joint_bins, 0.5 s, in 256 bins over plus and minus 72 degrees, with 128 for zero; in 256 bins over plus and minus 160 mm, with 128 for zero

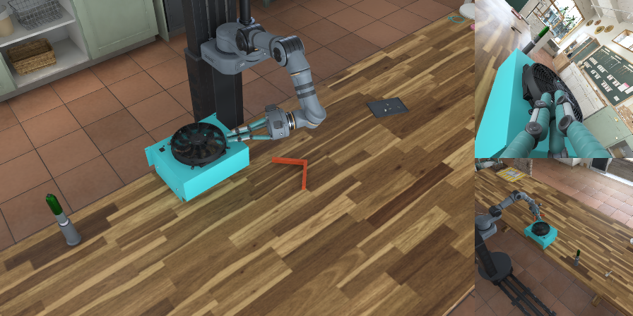R joints 6 5 64 78 -113 116 -165, 526 -364 183, -43 -90 -11, -5 -10 99, 8. Torso joints 662. Base. Camera 1419 -972 1205, -56 40 -72, 61 79 -4

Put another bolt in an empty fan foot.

128 128 132 124 128 128 128 12 128 128 128 128
